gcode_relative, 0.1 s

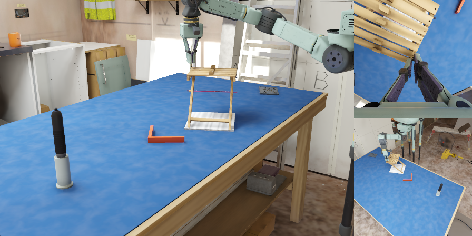R 784 190 245, 1 -2 -100, 64 77 -1, 5. Base. Camera -122 1554 529, 56 -77 -32, -81 -58 -1

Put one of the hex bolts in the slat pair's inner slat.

G91 G1 X0.0 Y0.2 Z-0.3 A0.0 B0.0 C0.0 S0.0
